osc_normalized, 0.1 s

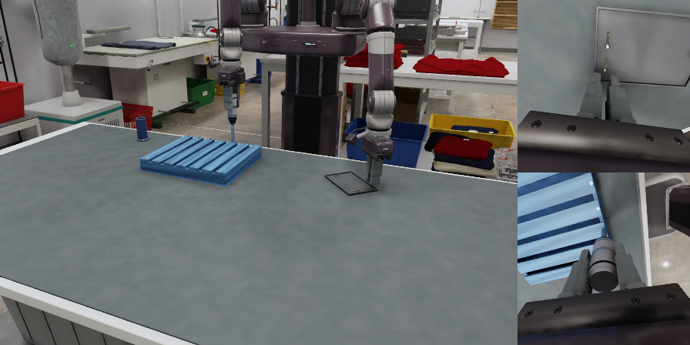R 307 -149 175, -1 -1 -100, -100 9 0, 33. L 435 364 35, 0 0 -100, -80 -60 0, 12. Base. Camera 1628 515 532, -85 -36 -38, -39 92 0

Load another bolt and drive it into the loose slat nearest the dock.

[0.000, 0.000, 0.000, 0.000, 0.000, 0.000, 1.00, 0.000, 0.000, 0.000, 0.000, 0.000, 0.000, 0.75, 0.000, 0.000, 0.000]
